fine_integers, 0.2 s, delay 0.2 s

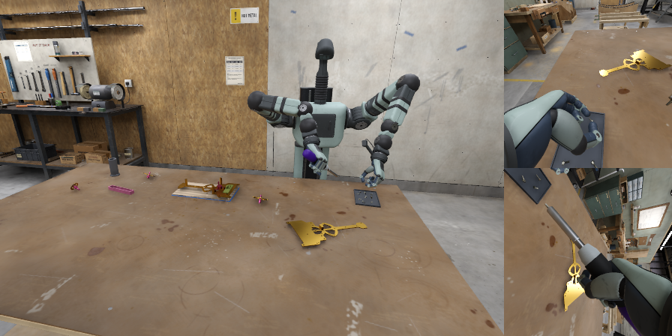R 579 -102 142, 29 -35 -89, 74 67 -2, 0, tips 30 55 86, 17 30 59, 5 30 59, -8 26 55. L 501 123 75, 1 -65 -76, -90 -33 28, 5, tips 14 -27 91, 15 -52 91, 6 -36 62, -8 -34 55. Base. Camera 1568 -278 526, -94 -6 -34, -6 100 0
57892,-10201,14210,10896,24748,-2870,0,2975,5461,8603,1653,3049,5949,496,2988,5873,-775,2640,5548,50117,12268,7533,21164,-13245,5003,488,1442,-2681,9096,1481,-5246,9133,552,-3612,6171,-816,-3354,5506,0,0,0

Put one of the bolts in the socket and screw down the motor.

55032,-19225,16307,11552,22846,-5361,0,2838,6330,8021,1855,3744,4452,554,3684,4473,-804,3642,3948,50386,13566,7994,21611,-15078,4189,484,1451,-2724,9089,1443,-5249,9173,550,-3648,6161,-817,-3374,5449,13,2,0
